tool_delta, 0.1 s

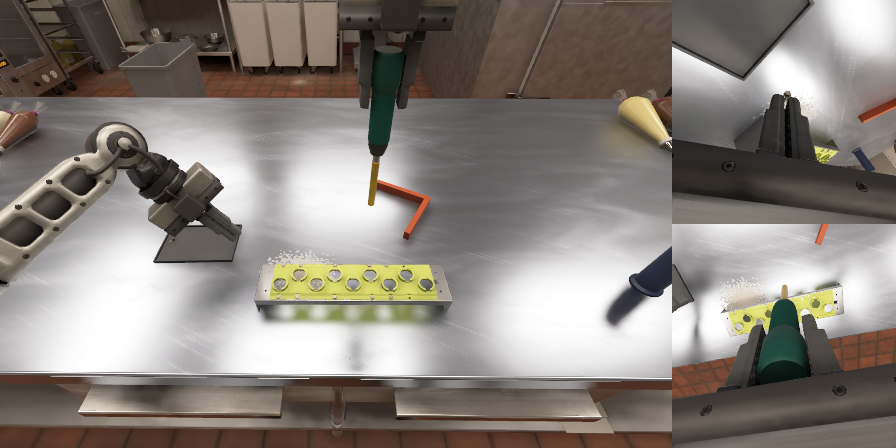R 58 144 364, -1 100 2, 100 1 0, 34. L -189 390 371, 54 84 4, 69 -47 54, 2. Base. Head 0 45. Camera 452, 0 71 71, 100 0 0

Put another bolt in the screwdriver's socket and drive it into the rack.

R500500499500500500490 L486519509487493534503 B500500500
